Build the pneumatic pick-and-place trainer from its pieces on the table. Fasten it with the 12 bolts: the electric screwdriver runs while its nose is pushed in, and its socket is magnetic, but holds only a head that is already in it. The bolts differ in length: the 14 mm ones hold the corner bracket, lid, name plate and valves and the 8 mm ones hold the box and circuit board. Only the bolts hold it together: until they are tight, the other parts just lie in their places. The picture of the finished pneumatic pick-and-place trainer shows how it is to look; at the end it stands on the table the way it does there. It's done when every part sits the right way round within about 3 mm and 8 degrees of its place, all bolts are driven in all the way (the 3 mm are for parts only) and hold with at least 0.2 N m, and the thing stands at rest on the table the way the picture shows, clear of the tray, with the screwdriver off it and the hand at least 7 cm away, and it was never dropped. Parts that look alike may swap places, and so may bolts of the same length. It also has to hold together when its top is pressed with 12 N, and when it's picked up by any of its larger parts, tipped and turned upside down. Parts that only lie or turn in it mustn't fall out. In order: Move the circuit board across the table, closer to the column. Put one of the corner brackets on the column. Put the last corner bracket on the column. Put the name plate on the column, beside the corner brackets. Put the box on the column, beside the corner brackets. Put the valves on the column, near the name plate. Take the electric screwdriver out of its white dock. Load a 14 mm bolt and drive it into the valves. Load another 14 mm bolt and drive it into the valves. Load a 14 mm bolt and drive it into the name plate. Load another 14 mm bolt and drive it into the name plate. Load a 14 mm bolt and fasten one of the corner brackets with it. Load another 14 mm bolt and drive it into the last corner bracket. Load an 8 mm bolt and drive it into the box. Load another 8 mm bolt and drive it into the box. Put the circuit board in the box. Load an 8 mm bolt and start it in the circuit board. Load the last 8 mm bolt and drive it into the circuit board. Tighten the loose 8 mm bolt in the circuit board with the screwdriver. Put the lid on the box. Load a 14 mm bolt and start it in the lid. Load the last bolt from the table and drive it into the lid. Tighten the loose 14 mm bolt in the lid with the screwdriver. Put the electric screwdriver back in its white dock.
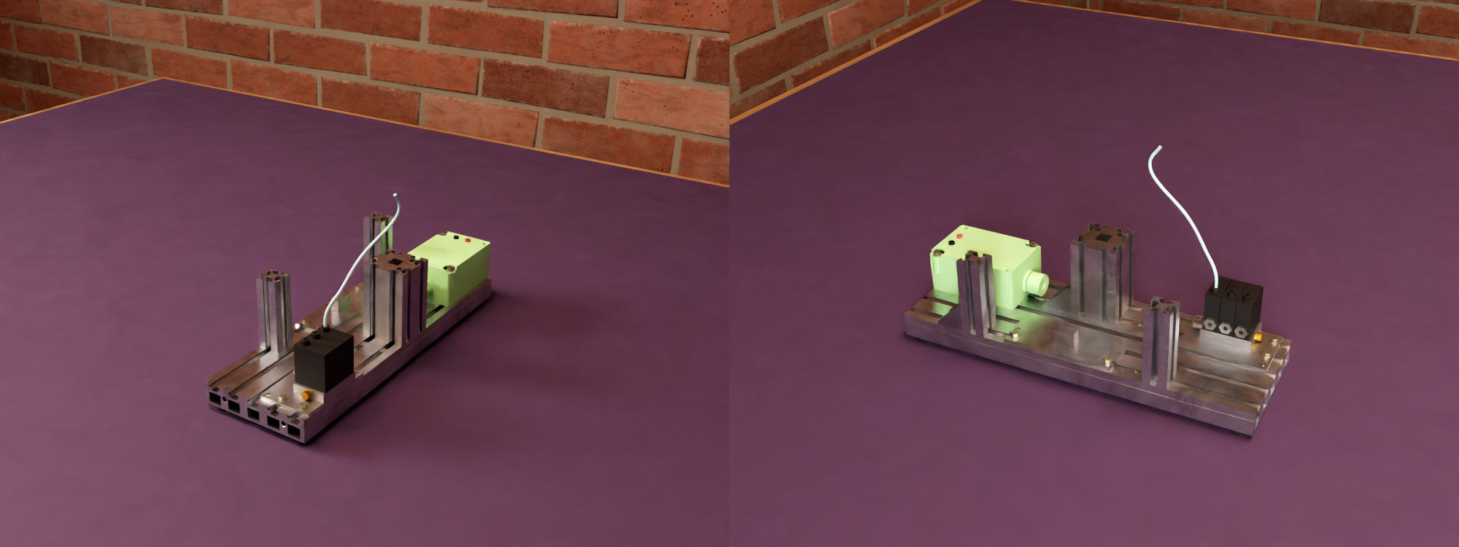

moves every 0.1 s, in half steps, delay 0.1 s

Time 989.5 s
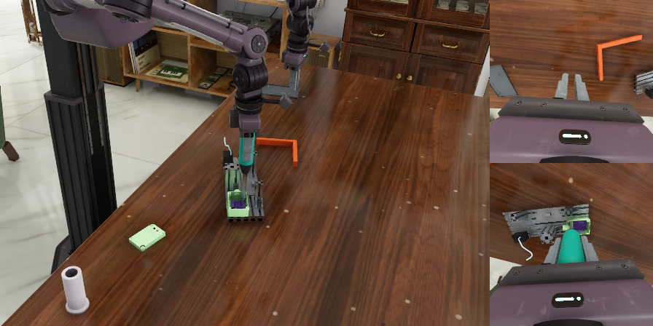C532 R504673532500600501508501400036e441567508 L543676644501600499462499408012e499580697

R497502500
R496504498
hold
hold
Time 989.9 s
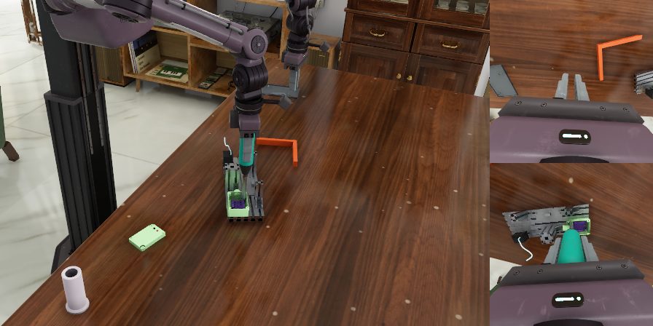C532 R504673532500600501508501400036e441567508 L543676644501600499462499408012e499580697

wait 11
R497502497
R498500494
R498500494499500498500
hold
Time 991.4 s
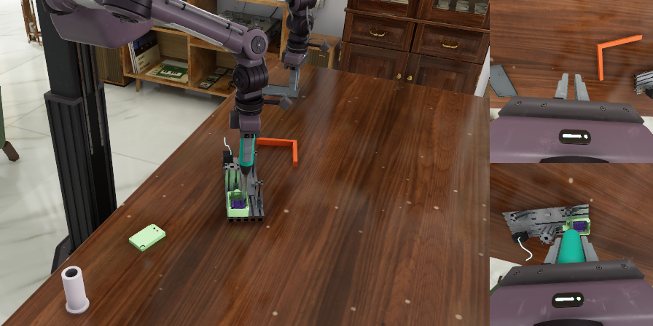C532 R504673531500600501508501400036e441567508 L543676644501600499462499408012e499580697

R500498500
hold
R498496504
hold
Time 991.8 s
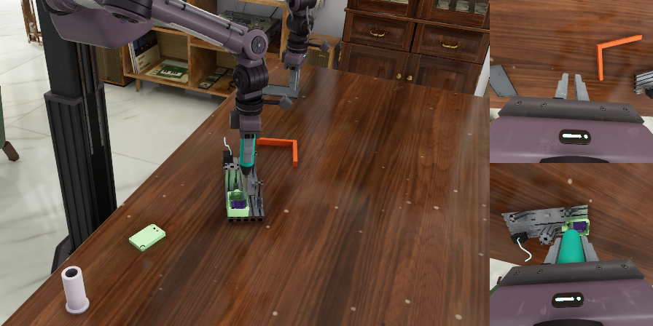C532 R504673531500600501508501400036e441567508 L543676644501600499462499408012e499580697

R495500504
R493500501
hold
R495496497
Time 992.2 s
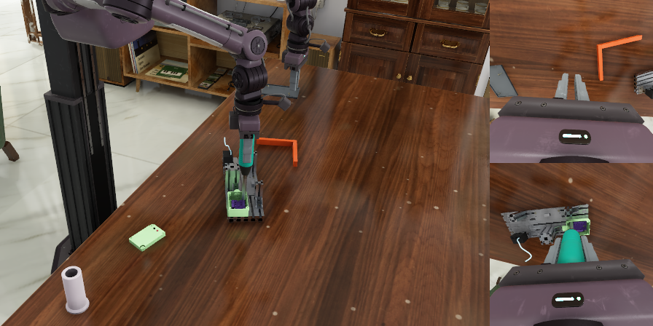C532 R504674531500600501508501400036e441567508 L543676644501600499462499408012e499580697

R495496497
R497496497
R500496497
R503496497
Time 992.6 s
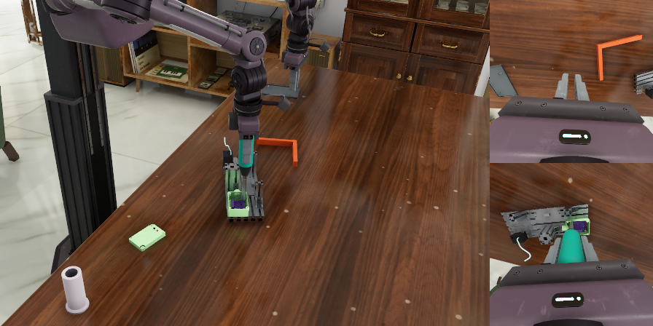C532 R504674531501600501508501400036e441567508 L543676644501600499462499408012e499580697

R501496502
R500496503
R498496507
R495496507
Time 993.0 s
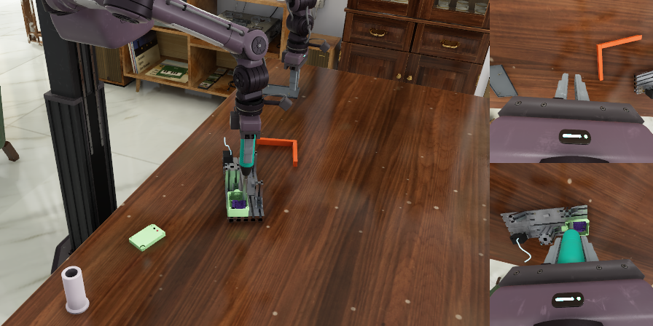C532 R504673531500600500508500400036e442567508 L543676644501600499462499408012e499580697

R492496507
R490496503
R490496501
R493496498
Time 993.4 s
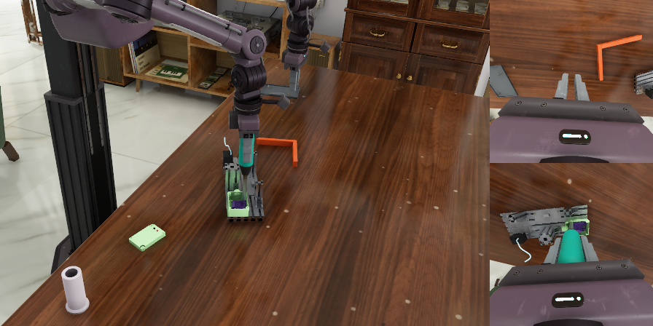C532 R504673531502600499508499400036e441567508 L543676643501600499462499408012e499580697

R497496500
R498498501
R498498504
hold
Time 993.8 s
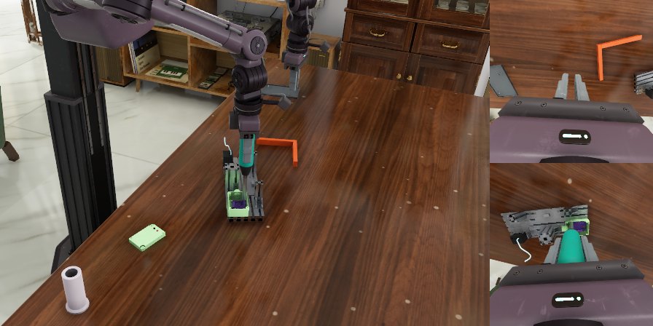C532 R504673531501600500508500400036e441567508 L543676644501600499462499408012e499580697

R497500503
hold
hold
hold
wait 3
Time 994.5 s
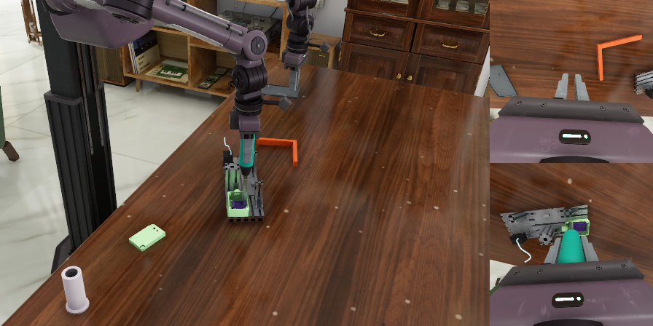C532 R504674531501600500508500400036e441567508 L543676644501600499462499408012e499580697

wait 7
R496496501
hold
R496498501
hold
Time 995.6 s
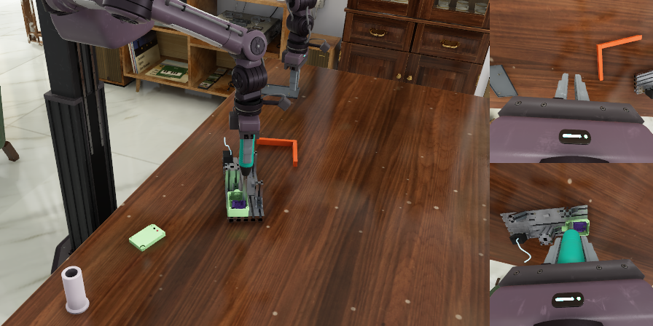C532 R504674531501600500508500400036e441567508 L543676644501600499462499408012e499580697

hold
hold
hold
hold
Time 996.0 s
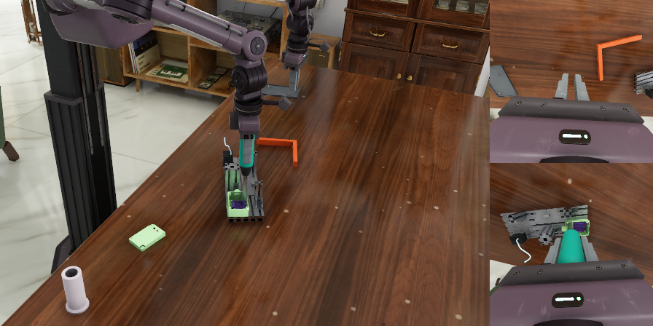C532 R504674531501600500508500400036e441567508 L543676644501600499462499408012e499580697

hold
hold
hold
hold
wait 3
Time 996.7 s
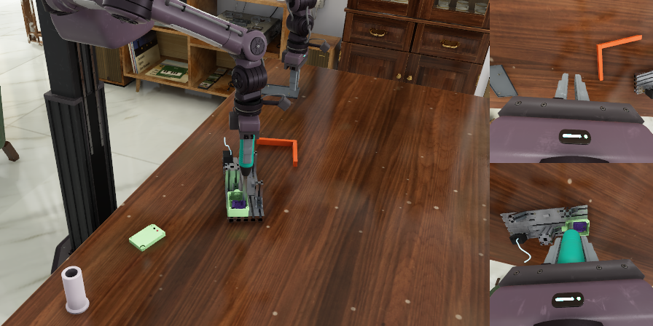C532 R504674531501600500508500400036e441568508 L543676644501600499462499408012e499580697

hold
hold
hold
hold
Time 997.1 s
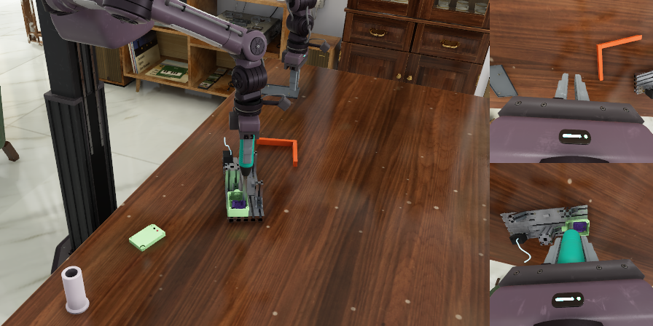C532 R504674531501600500508500400036e441568508 L543676644501600499462499408012e499580697

R498498501
hold
R498500501
hold
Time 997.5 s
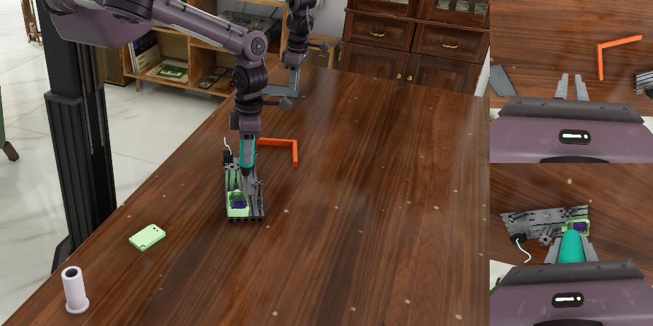C532 R504674531501600500508500400036e442568508 L543676644501600499462499408012e499580697

hold
hold
R496498501
hold
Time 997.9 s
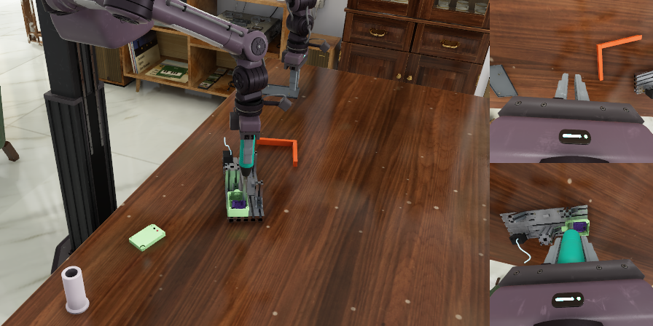C532 R504674531500600500508500400036e442568508 L543676644501600499462499408012e499580697

R494498500
R494498500
R494498500
R494498500
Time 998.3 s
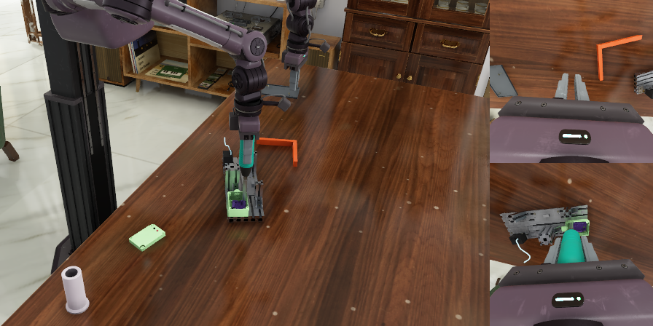C532 R504674531501600500508500400036e441568508 L543676644501600499462499408012e499580697

hold
R496498501
R497498503
hold
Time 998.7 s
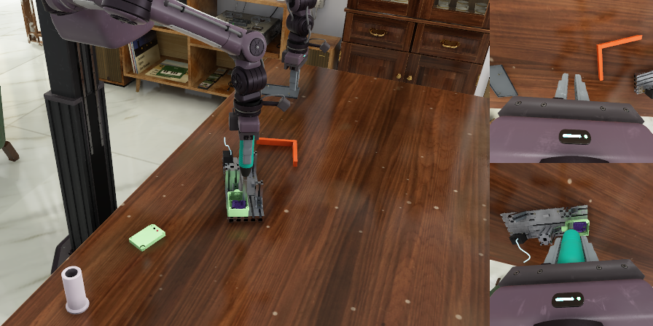C532 R504674531501600500508500400036e441568508 L543676644501600499462499408012e499580697

R495498504
R495498504
R495498504
hold
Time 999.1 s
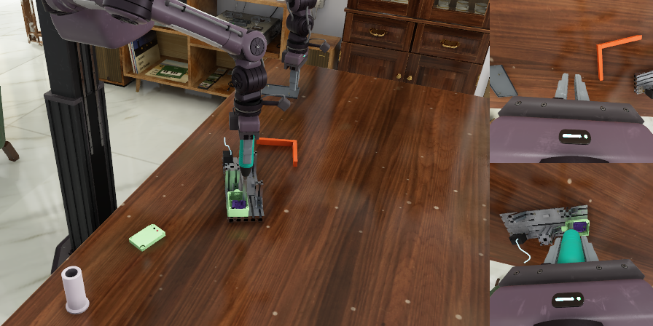C532 R504674531501600500508499400036e441568508 L543676644501600499462499408012e499580697

hold
hold
hold
R496498501
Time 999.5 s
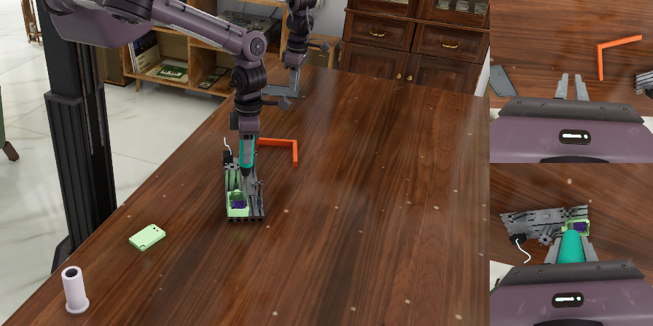C532 R504674531501600499508499400036e441568508 L543676644501600499462499408012e499580697

hold
hold
hold
hold
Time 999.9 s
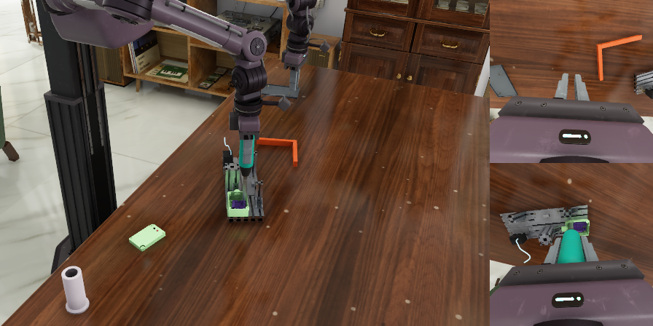C532 R504674531501600500508500400036e441568508 L543676644501600499462499408012e499580697

hold
hold
hold
hold
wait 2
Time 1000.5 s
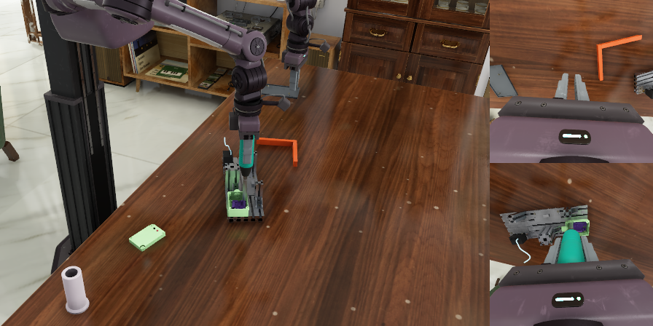C532 R504674531501600500508500400036e441568508 L543676644501600499462499408012e499580697

hold
hold
hold
hold
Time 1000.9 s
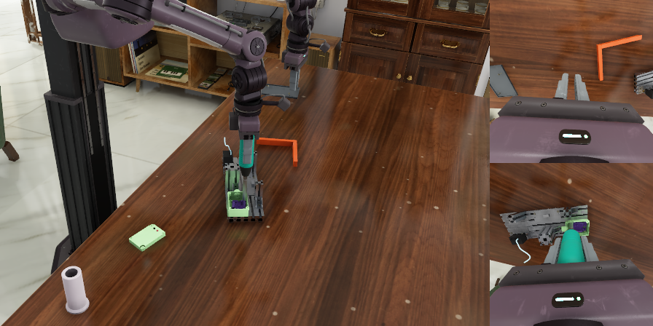C532 R504674531501600500508500400036e441568508 L543676644501600499462499408012e499580697

hold
hold
hold
R496500501
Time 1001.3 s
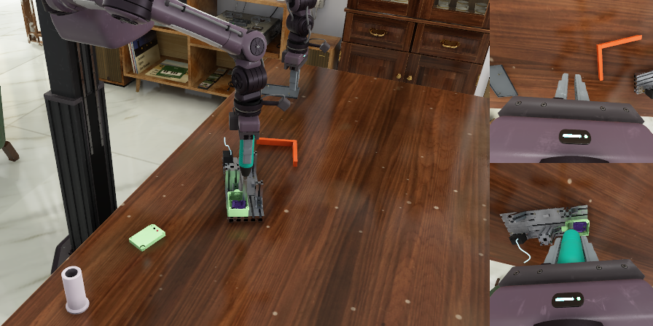C532 R504674531501600500508500400036e441568508 L543676644501600499462499408012e499580697

R496502501
hold
R496504501
R496506501
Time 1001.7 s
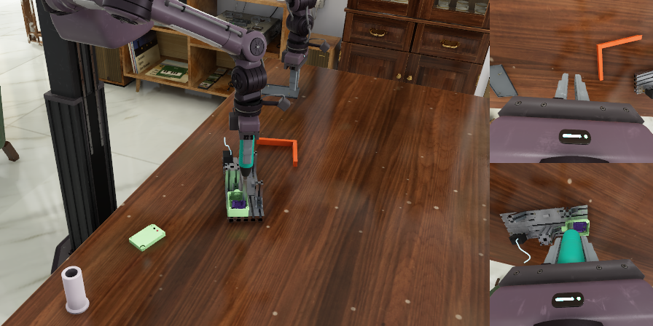C532 R504674531501600500508500400036e441568508 L543676644501600499462499408012e499580697

hold
R496506501
hold
hold
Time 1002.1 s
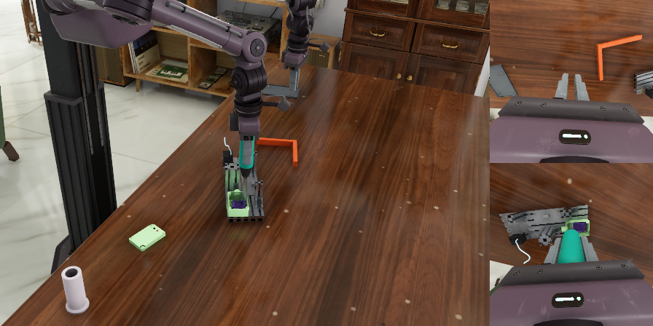C532 R504675531501600500508500400036e441568508 L543676644501600499462499408012e499580697

R496506501
hold
R496506501
R497508500
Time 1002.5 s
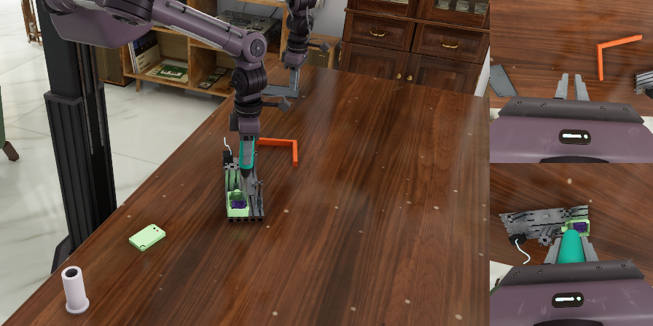C532 R504675531501600500508500400036e442568508 L543676644501600499462499408012e499580697

hold
R494506500
hold
hold
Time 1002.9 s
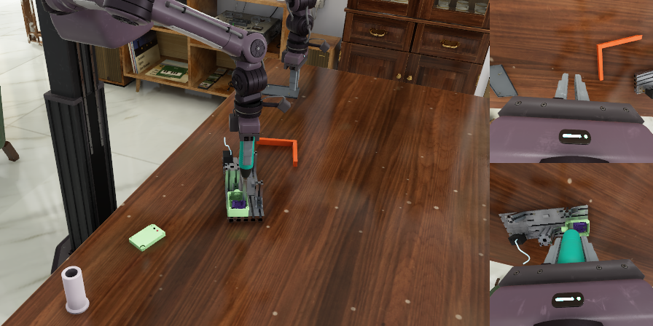C532 R504675531501600500508500400036e442568508 L543676644501600499462499408012e499580697

hold
R496508501
hold
hold
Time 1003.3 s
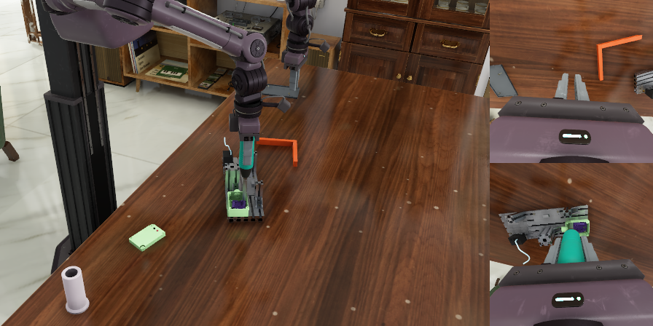C532 R504675531501600500508500400036e442568508 L543676644501600499462499408012e499580697

hold
hold
hold
hold
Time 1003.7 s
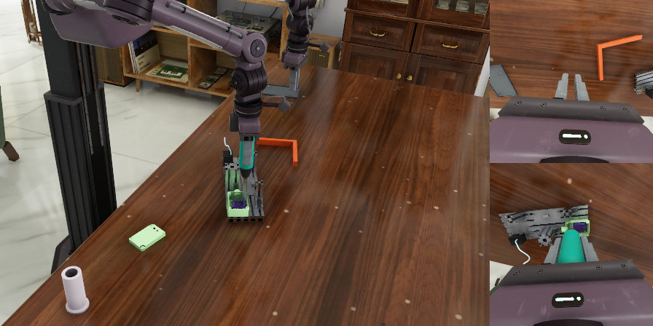C532 R504675531501600500508500400036e442568508 L543676644501600499462499408012e499580697

hold
hold
hold
hold
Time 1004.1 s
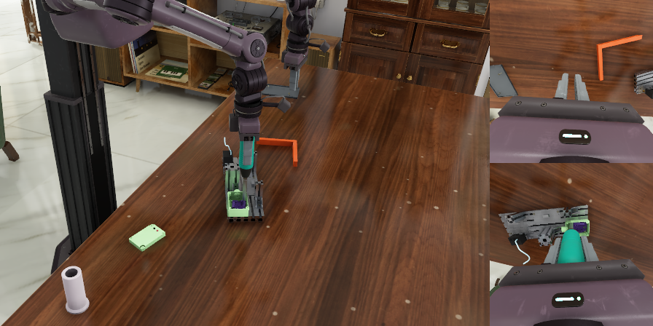C532 R504675531501600500508500400036e442568508 L543676644501600499462499408012e499580697

hold
hold
hold
hold
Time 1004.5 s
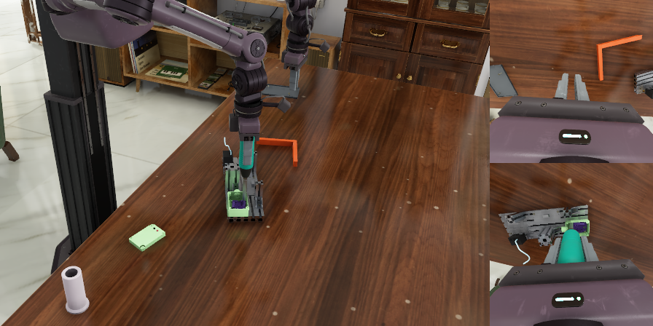C532 R504675531501600500508500400036e442568508 L543676644501600499462499408012e499580697

hold
hold
hold
hold
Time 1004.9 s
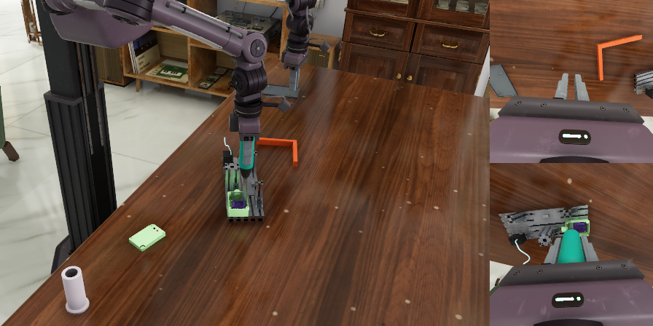C532 R504675531501600500508500400036e442568508 L543676644501600499462499408012e499580697

hold
hold
R497510500
hold
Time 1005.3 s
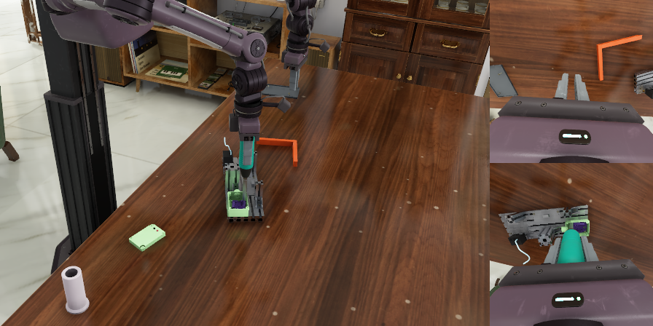C532 R504675531501600500508500400036e442568508 L543676644501600499462499408012e499580697

hold
R496510501
hold
hold
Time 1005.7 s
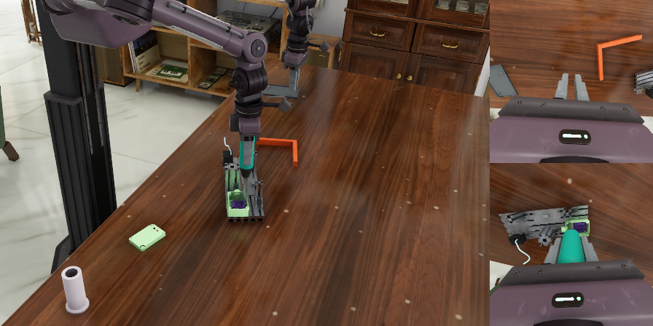C532 R504675531501600500508500400036e442569509 L543676644501600499462499408012e499580697

hold
hold
hold
R496512501
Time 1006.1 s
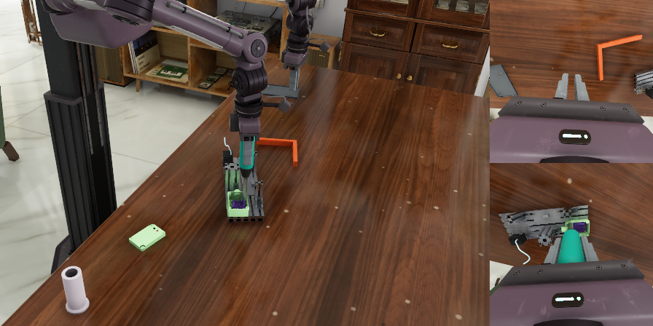C532 R504675531501600500508500400036e442569509 L543676644501600499462499408012e499580697

hold
hold
hold
hold
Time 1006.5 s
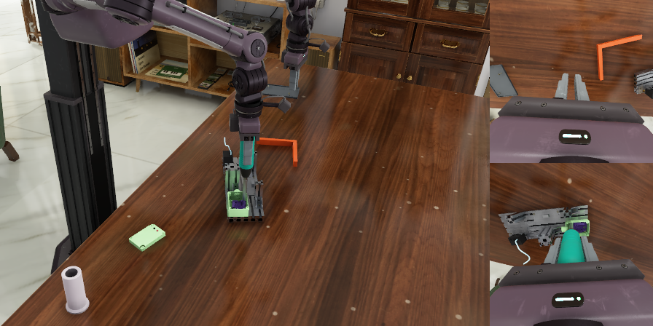C532 R504675531501600499508499400036e442569509 L543676644501600499462499408012e499580697

hold
hold
hold
hold
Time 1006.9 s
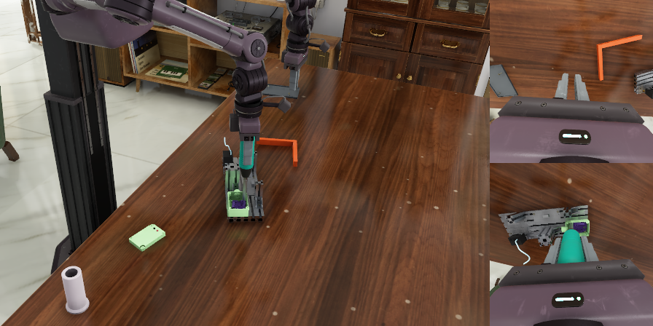C532 R504675531501600499508499400036e442569509 L543676644501600499462499408012e499580697

hold
hold
hold
hold
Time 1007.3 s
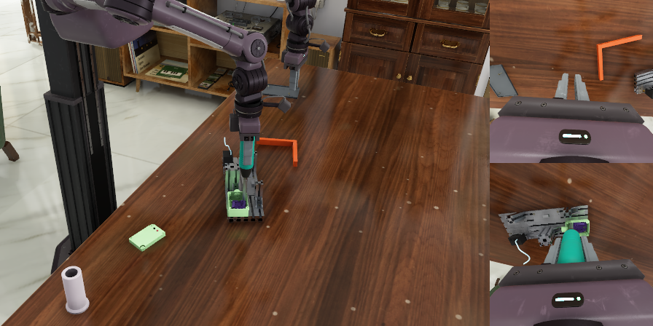C532 R504675531501600499508499400036e442569509 L543676644501600499462499408012e499580697

hold
hold
hold
hold
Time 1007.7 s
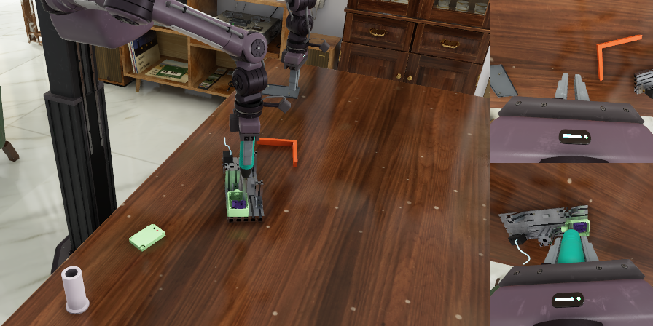C532 R504675531501600499508499400036e442569509 L543676644501600499462499408012e499580697

hold
hold
hold
hold
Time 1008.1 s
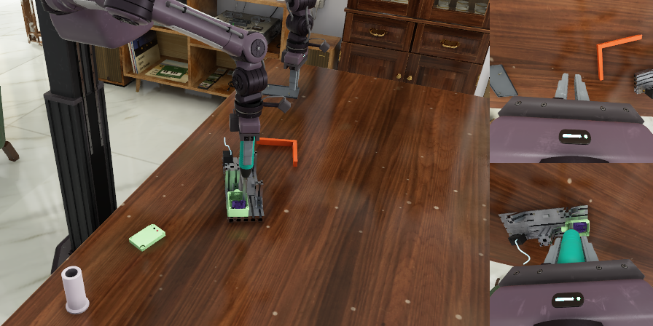C532 R504675531501600499508499400036e442569509 L543676644501600499462499408012e499580697

hold
hold
hold
hold
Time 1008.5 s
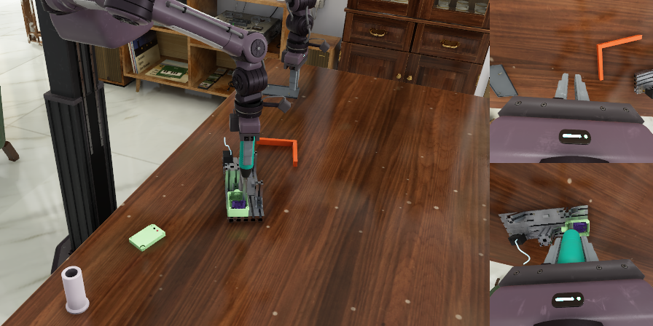C532 R504675531501600499508499400036e442569509 L543676644501600499462499408012e499580697

hold
hold
hold
hold
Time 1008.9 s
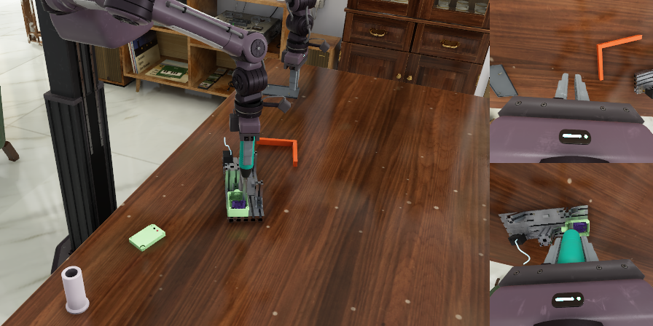C532 R504675531501600499508499400036e442569509 L543676644501600499462499408012e499580697

hold
hold
hold
hold
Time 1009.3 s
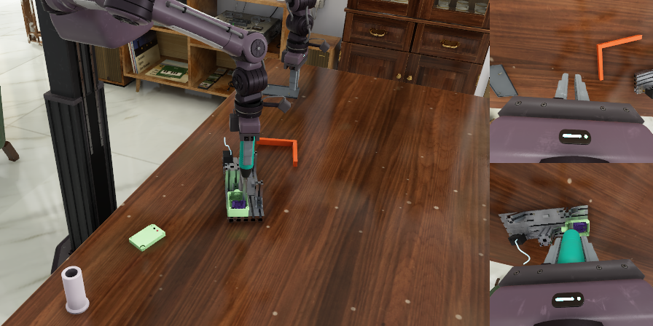C532 R504675531501600499508499400036e442569509 L543676644501600499462499408012e499580697

hold
hold
hold
hold
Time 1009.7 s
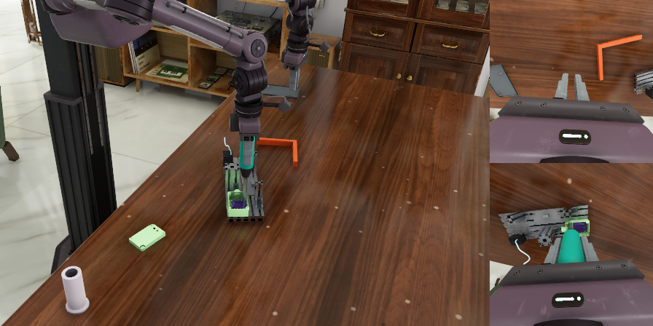C532 R504675531501600499508499400036e442569509 L543676644501600499462499408012e499580697

hold
hold
hold
hold
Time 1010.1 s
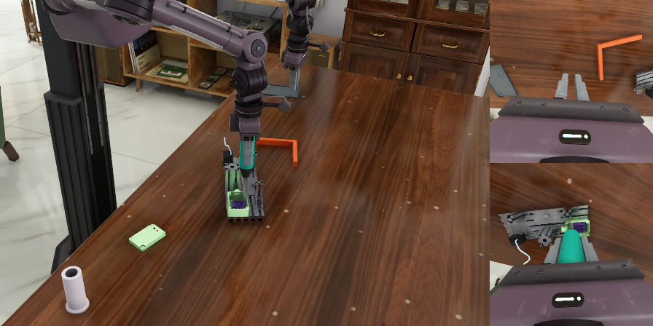C532 R504675531501600499508499400036e442569509 L543676644501600499462499408012e499580697

hold
hold
hold
hold
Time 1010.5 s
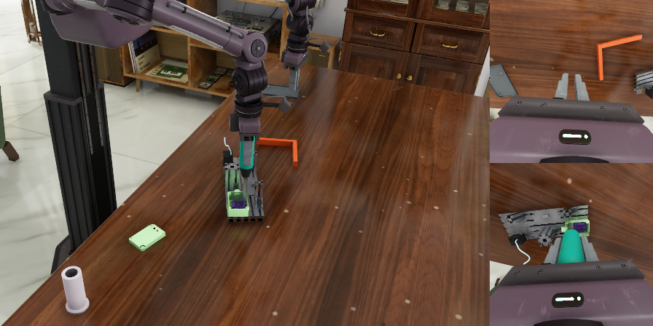C532 R504675531501600499508499400036e442569509 L543676644501600499462499408012e499580697

hold
hold
hold
hold
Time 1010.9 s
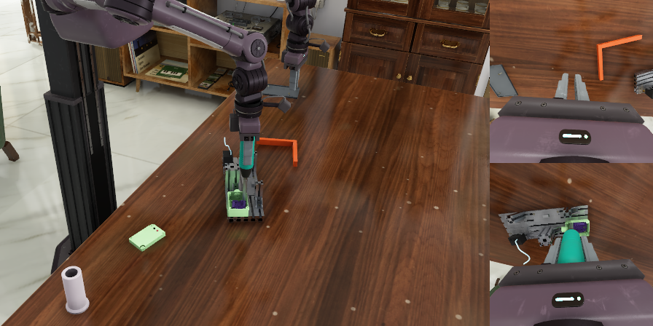C532 R504675531501600499508499400036e442569509 L543676644501600499462499408012e499580697

hold
hold
hold
hold
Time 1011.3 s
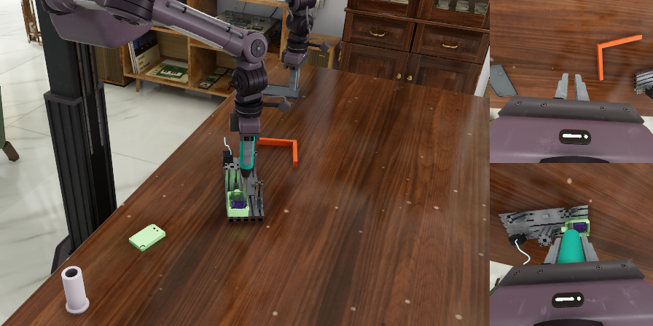C532 R504675531501600499508499400036e442569509 L543676644501600499462499408012e499580697

R496510501
R497502500500500500500
R499494498
R499492498500500500500
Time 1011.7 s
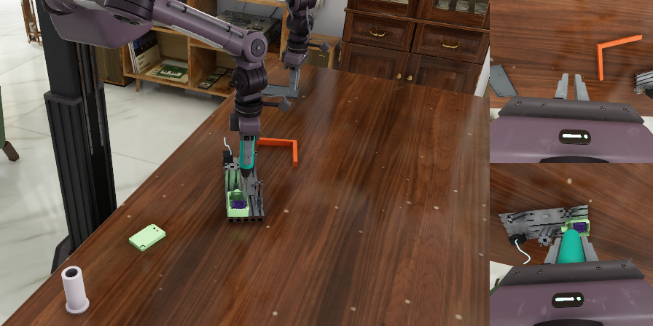C532 R504675531500600499508499400036e442568509 L543676644501600499462499408012e499580697

R497496500
hold
L497498500
hold
